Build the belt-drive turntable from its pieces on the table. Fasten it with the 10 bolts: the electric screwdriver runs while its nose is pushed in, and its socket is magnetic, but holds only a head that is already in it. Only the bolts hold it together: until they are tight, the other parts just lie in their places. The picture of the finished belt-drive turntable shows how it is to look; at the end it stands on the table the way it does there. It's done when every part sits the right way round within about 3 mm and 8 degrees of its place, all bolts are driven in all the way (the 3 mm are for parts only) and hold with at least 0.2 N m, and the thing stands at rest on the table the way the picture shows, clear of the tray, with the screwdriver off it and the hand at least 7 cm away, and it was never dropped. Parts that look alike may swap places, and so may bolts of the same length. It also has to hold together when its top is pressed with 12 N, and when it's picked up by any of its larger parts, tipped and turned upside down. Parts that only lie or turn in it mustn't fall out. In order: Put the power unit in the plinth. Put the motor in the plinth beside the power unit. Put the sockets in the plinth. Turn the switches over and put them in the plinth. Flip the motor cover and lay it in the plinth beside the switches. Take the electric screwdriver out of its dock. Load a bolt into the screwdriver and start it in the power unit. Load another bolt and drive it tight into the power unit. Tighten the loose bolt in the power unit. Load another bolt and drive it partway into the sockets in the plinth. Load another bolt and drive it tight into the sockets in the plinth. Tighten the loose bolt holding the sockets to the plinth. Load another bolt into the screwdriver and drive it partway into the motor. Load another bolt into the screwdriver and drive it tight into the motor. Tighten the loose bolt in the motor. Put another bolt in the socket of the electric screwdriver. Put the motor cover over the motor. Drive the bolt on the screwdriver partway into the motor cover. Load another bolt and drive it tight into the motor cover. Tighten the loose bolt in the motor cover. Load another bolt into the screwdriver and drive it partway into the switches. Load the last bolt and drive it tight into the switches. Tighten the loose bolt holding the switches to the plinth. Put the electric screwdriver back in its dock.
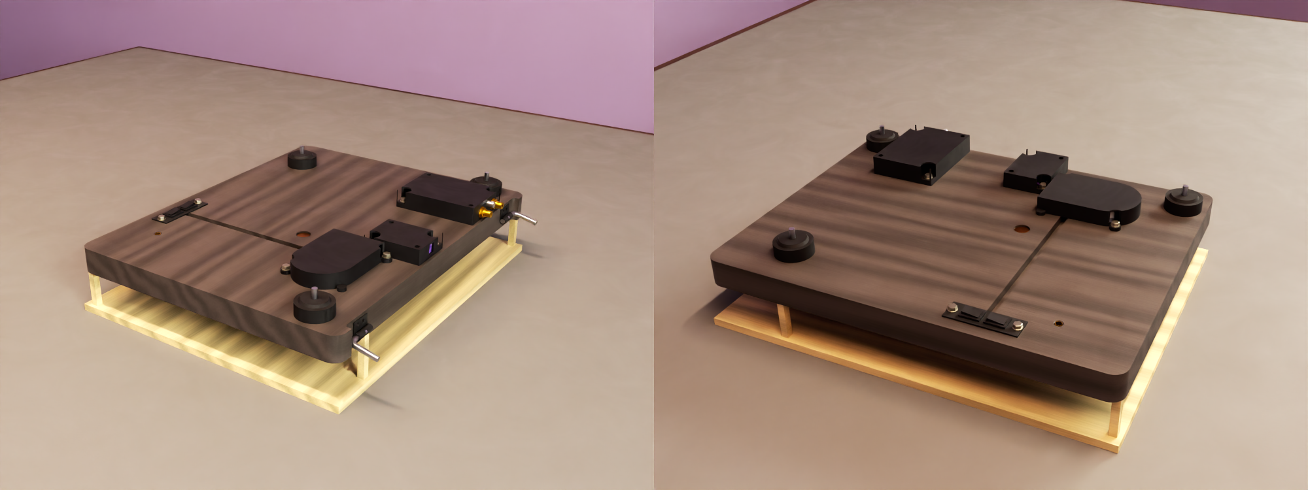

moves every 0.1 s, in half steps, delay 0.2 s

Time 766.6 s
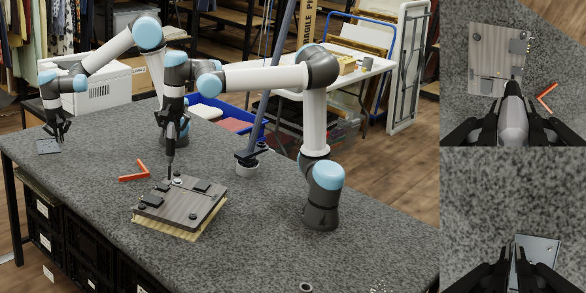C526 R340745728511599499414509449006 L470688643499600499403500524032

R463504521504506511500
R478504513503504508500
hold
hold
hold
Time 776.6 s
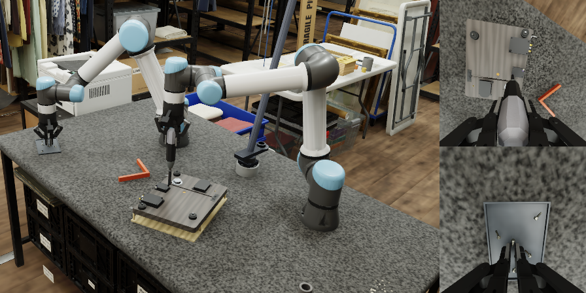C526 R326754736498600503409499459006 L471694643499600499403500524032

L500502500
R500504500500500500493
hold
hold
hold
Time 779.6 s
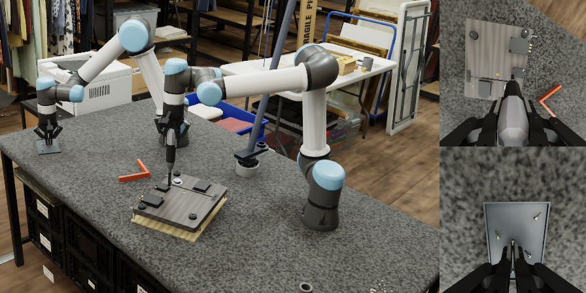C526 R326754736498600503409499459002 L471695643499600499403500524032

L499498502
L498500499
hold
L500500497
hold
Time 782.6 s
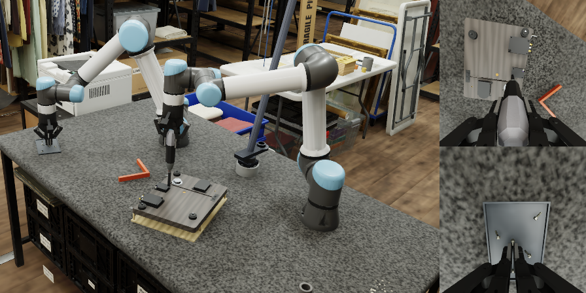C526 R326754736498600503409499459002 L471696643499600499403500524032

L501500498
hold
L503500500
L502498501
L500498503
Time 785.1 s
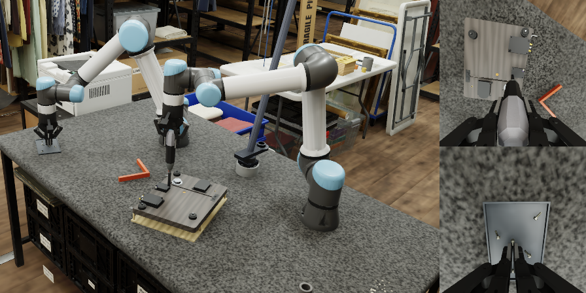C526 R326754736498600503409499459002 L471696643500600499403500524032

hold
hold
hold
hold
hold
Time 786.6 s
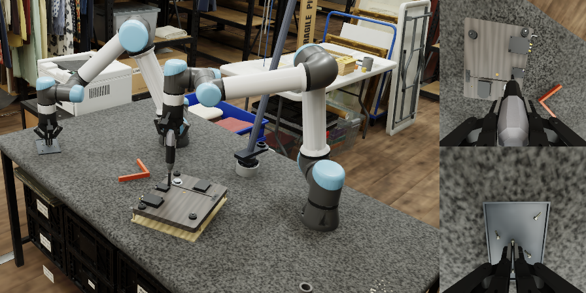C526 R326754736498600503409499459002 L471696643499600499403500524032

hold
hold
hold
hold
hold
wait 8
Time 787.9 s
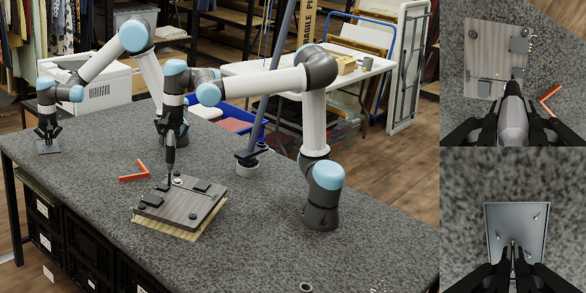C526 R326754736498600503409499459002 L471696643499600499403500524032

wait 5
L500504500
L500510500
hold
hold
hold
hold
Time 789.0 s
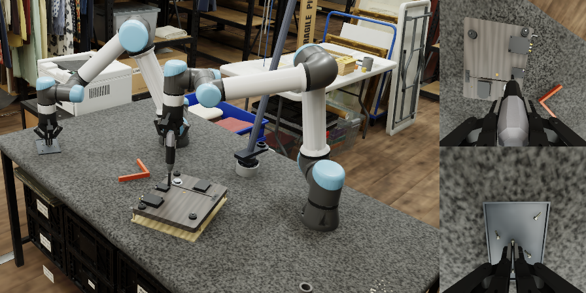C526 R326754736498600503409499459002 L471696643499600499403500524032

hold
hold
hold
hold
hold
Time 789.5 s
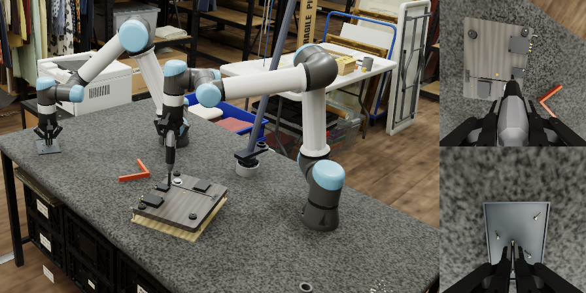C526 R326754736498600503409499459002 L471696643499600499403500524032

hold
hold
hold
L500502500
L500496500
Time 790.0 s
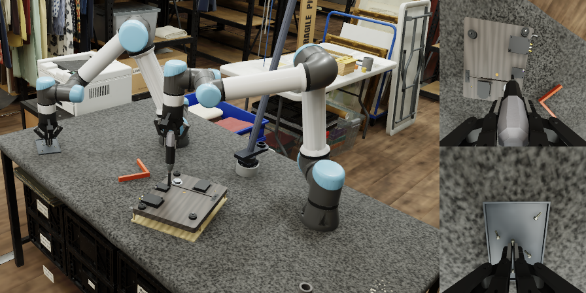C526 R326754736498600503409499459002 L471696643499600499403500524032

L501496498
L501496498
L500498500
L500500500
R502504501
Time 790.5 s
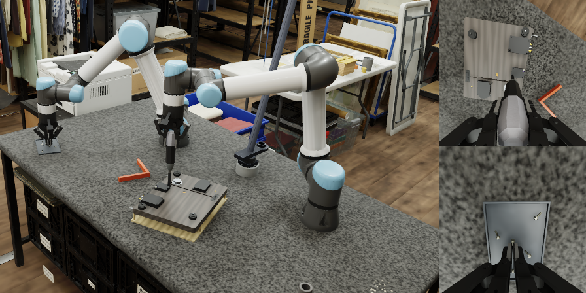C526 R326754736498600503409499459002 L471696643499600499403499524032

hold
hold
hold
R502504501500500500500
hold
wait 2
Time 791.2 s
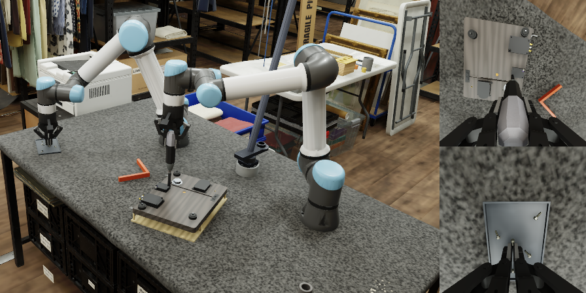C526 R326754736497600502409498459002 L471696643499600499403499524032

hold
hold
hold
hold
hold
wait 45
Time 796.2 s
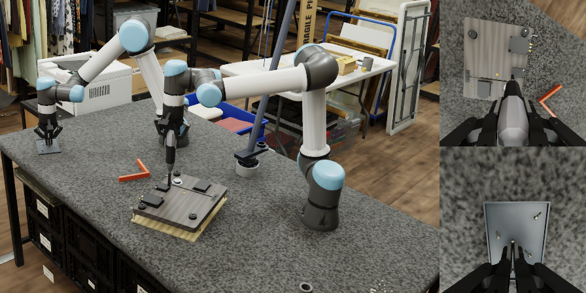C526 R326754736497600502409498459002 L471696643499600499403499524032

L500502500
L500508500
L500512500
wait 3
L500508500
hold
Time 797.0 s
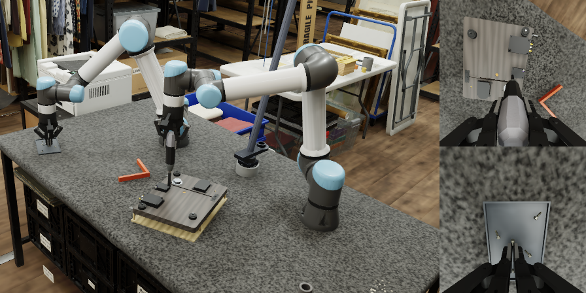C526 R326754736497600502409498459002 L471697643499600499403500524032

hold
hold
L500508500
hold
hold
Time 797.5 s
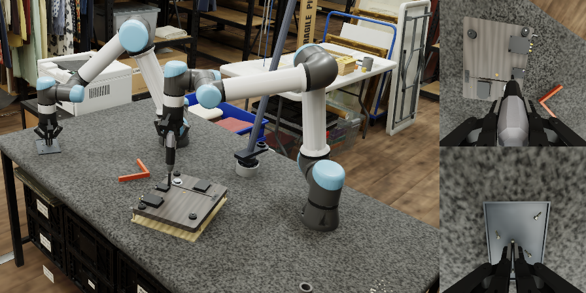C526 R326754736497600502409498459002 L471697643499600499403500524032

L500508500
hold
hold
hold
L500508500
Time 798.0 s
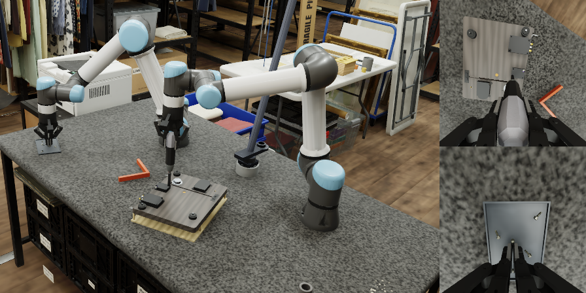C526 R326754736497600502409498459002 L471697643499600499403500524032

hold
hold
L502508501
hold
hold
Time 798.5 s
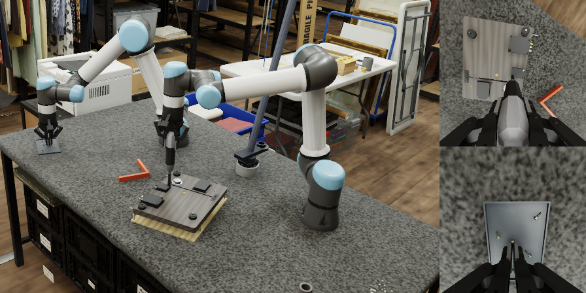C526 R326754736497600502409498459002 L471698643499600499403500524032

hold
L500508500
hold
hold
hold
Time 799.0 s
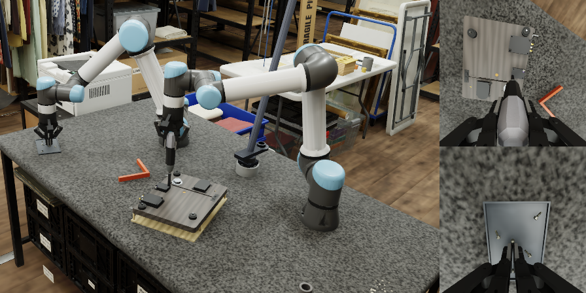C526 R326754736497600502409498459002 L471698643499600499403500523033

hold
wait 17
L500504500
L500500500
L500492500
L497484500
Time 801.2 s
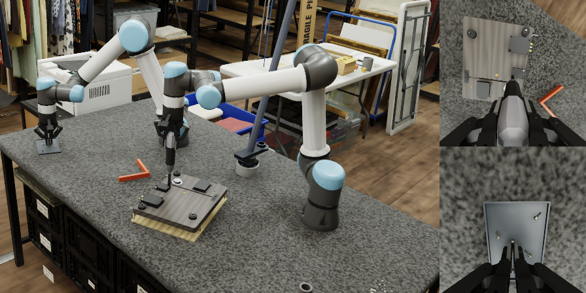C526 R326754736497600502409498459002 L471698643499600499403500524033

L489478498
L471476493
L457484491
L455494490
L458498490
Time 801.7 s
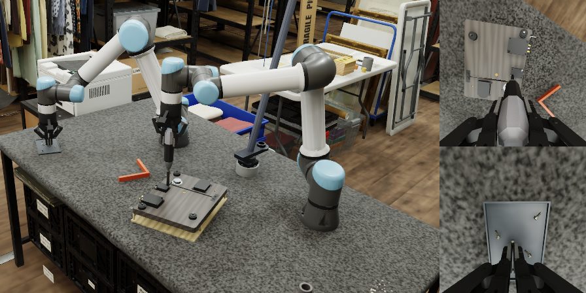C526 R326754736497600502409498459002 L468694642500600499403500524032

L471500493
L484500497
L496502499
L498500499
L500500500
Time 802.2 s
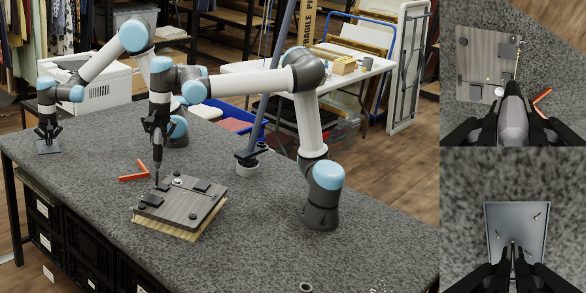C526 R326754736497600502409498459002 L459694640500600499403500524032

L500500500
L501500498
L501502498
L502502501
hold
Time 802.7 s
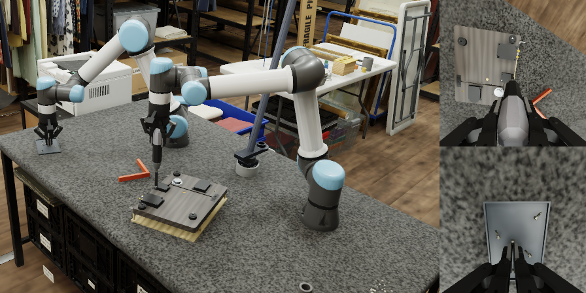C526 R326754736497600502409499459002 L459694640499600499403500524032

L500498500
hold
hold
hold
L500498500
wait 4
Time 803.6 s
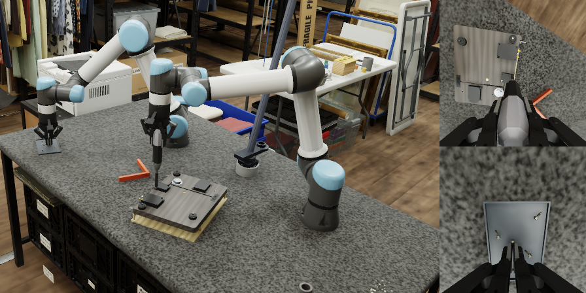C526 R326754736497600502409499459002 L459695640499600499403500524032

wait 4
L500500500
L500506500
L500510500
L500514500
hold
hold
hold
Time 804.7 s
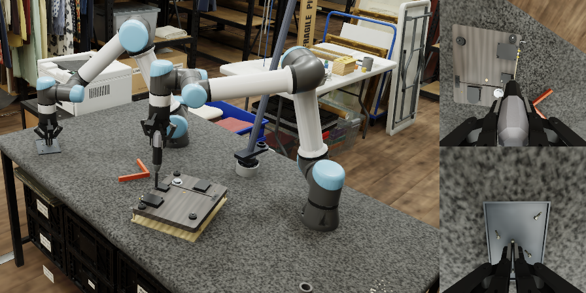C526 R326754736497600502409498459002 L459697640499600499403499524032

hold
L502508501
hold
hold
L500508500
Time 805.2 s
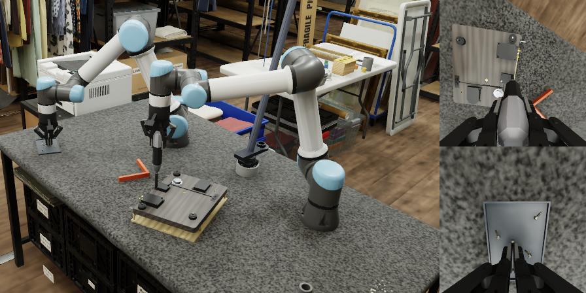C526 R326754736497600502409498459002 L459697640499600499403499524032

hold
L500508500
L500508500
hold
L500508500
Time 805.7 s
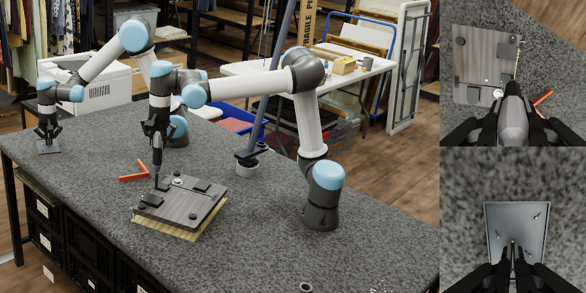C526 R326754736497600502409498459002 L459697640499600498403499524032

L500510500
L500510500
L502510501
hold
L500510500
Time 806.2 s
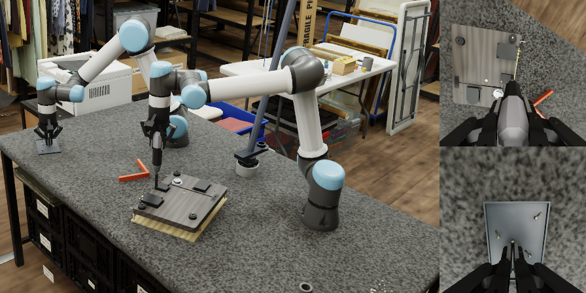C526 R326754736497600502409498459002 L459698640499600498403500524032

hold
hold
L502508501
hold
hold
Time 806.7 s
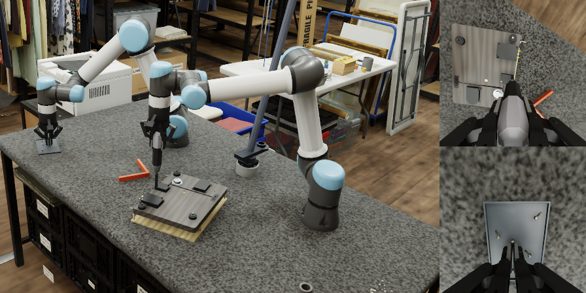C526 R326754736497600502409498459002 L459698640499600498403500524032

hold
hold
L500510500
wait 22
R501502498 L502508501
R501500498 L502504501
R501496498 L502498501
R500488500 L503490500
R504482498 L504480501
R514480493498498496500 L507466501501500498500
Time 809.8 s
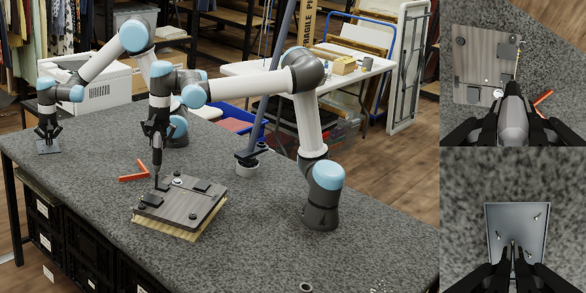C526 R326754736497600502409499459002 L459697640499600498403499524032

R526480486498496493500 L513452503
R542482473496492489500 L521448503
R558484461496490483500 L536440505
R572488451494488479500 L550434507
R580488448493486478500 L553434507
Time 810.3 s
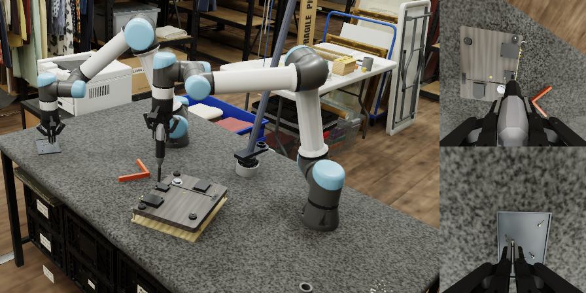C526 R332749733502600501410502455002 L462688641499600499403500524032

R584490446491484476500 L549440505
R587488443490484475500 L540452503
R587488441490484475500 L527468502
R587486441489486477500 L516480500
R588488442487486475500 L506492500
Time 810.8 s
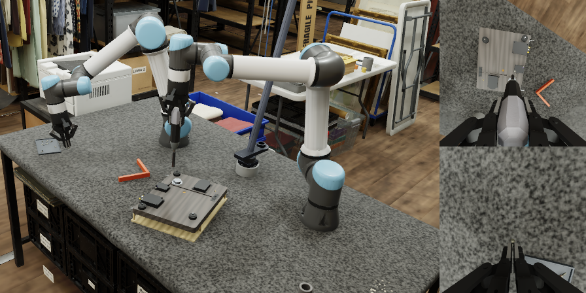C526 R354746718522597496419516443002 L475672642499600499403499524032

R588490442487486475500 L501498498
R587490443487486475500 L500502500
R589488445486486477500 L500502500
R586486445486486477500 L500502500
R584486444484488476500 L500502500
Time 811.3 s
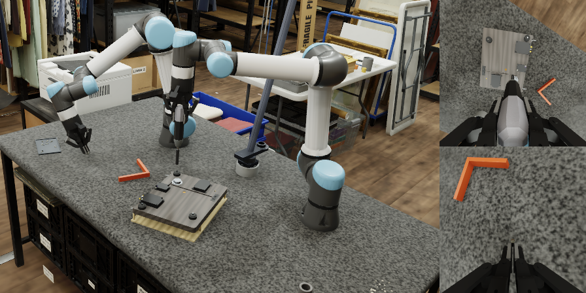C526 R376744704541591492431525432002 L477671642500600499403500524032

R584488444483488477500
R586488445483488477500 L500500500
R589490445483490477500
R590490443482490479500
R589490445480490477500
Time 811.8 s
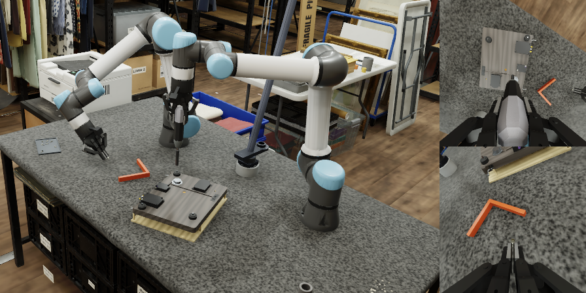C526 R402740687562578486448527419002 L477672642499600499403500524032

R586488445480490477500
R584486444482492479500
R584486444482492479500
R580488445480492477500
R583488445479494479500
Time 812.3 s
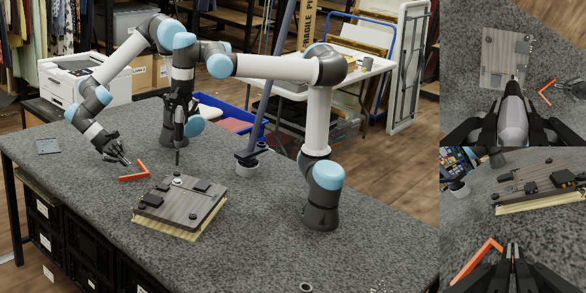C526 R425737673576563482461522411002 L477672642499600499403500524032

R584486444479494479500
R586486442479494479500
R586488442479496479500
R580490445479498479500
R575490448482498481500
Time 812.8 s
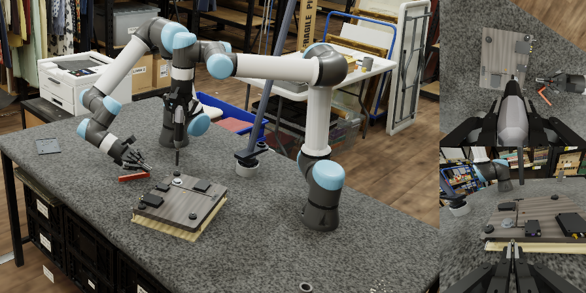C526 R451733657589541479473511404002 L477672642499600499403500524032

R562492456483498485500
R550494467488500489500
R537498479494500492500
R523498489495500496500
R515498495
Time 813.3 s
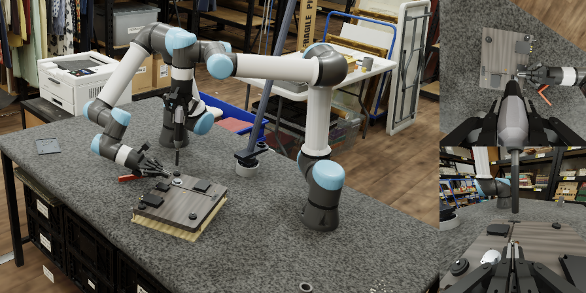C526 R468730645594525478477500403002 L477672642499600499403500524032

R510498498
R506500500
hold
hold
hold
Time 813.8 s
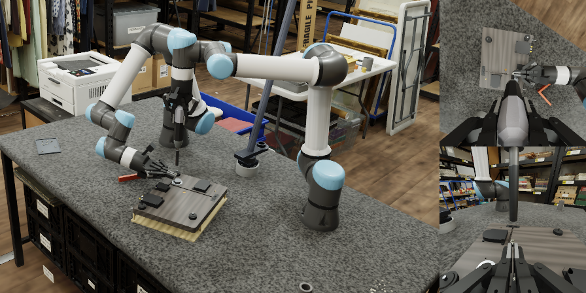C526 R474730643595522477477499403002 L477672642499600499403500524032

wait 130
L500500500
L500512500
L500524503
L500528503
L499522502
L500514500
